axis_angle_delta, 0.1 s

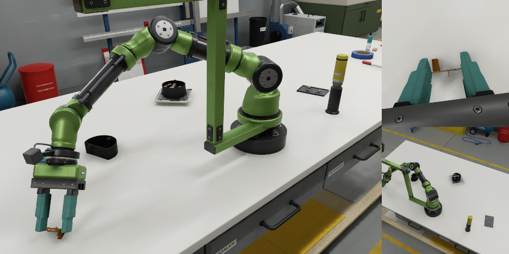R 11 625 790, -43 44 -79, 71 71 0, 42. Camera -573 751 1269, 69 -58 -44, -65 -76 -2

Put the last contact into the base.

position: 0.4 -0.3 0.2; gripper: 3.9
